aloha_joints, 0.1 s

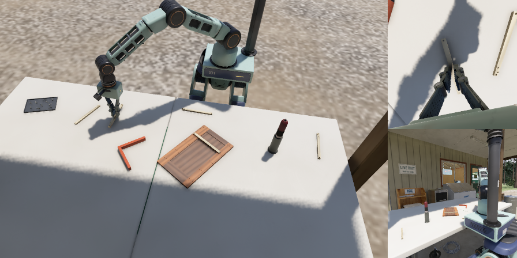R joints 50 54 -2 69 2 57 -48, 421 -488 38, 0 -1 -100, -7 -100 1, 10. Torso joints 280. Base. Camera 1334 -17 1035, -66 -6 -75, -15 99 5
[0.869, 0.944, -0.041, 1.201, 0.033, 0.997, -0.839, 0.07, 0.280, 0.000, 0.000, 0.000]

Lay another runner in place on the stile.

[0.852, 0.903, -0.033, 1.230, 0.023, 1.008, -0.856, 0.00, 0.280, 0.000, 0.000, 0.000]
